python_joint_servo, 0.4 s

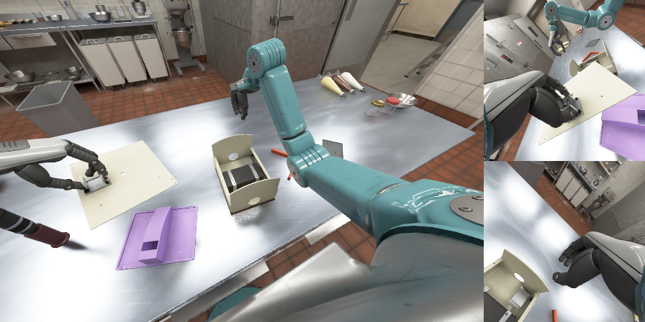R joints 59 16 -9 97 17 -106 11, 609 -261 245, 0 0 -100, 100 -1 0, 25, tips 15 27 124, 21 67 125, 4 67 125. L joints 104 61 -89 110 112 -50 -23, 493 170 270, 6 -17 -98, -41 90 -18, 20, tips 16 -29 123, 24 -73 127, 5 -54 120. Torso joints 266. Base. Head -27 48. Camera 155 -35 558, 59 -30 -75, -45 -89 0
right.servo_j([1.021, 0.272, -0.152, 1.688, 0.304, -1.852, 0.187])
right.gripper.move(0.025)
right.move_thumb(0.015, 0.027, 0.124)
right.move_index(0.021, 0.067, 0.125)
right.move_middle(0.004, 0.067, 0.125)
left.servo_j([1.821, 1.073, -1.554, 1.914, 1.951, -0.865, -0.403])
left.gripper.move(0.020)
left.move_thumb(0.016, -0.029, 0.123)
left.move_index(0.024, -0.073, 0.127)
left.move_middle(0.005, -0.054, 0.120)
torso.move(0.266)
base.move(0.000, 0.000, 0.000)
head.move(-0.472, 0.841)

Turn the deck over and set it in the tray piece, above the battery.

right.servo_j([1.020, 0.272, -0.152, 1.691, 0.304, -1.853, 0.187])
right.gripper.move(0.026)
right.move_middle(0.004, 0.067, 0.126)
left.servo_j([1.820, 1.078, -1.549, 1.917, 1.959, -0.860, -0.408])
left.gripper.move(0.004)
left.move_thumb(0.022, -0.060, 0.110)
left.move_index(0.019, -0.037, 0.112)
left.move_middle(0.005, -0.055, 0.121)
head.move(-0.471, 0.838)
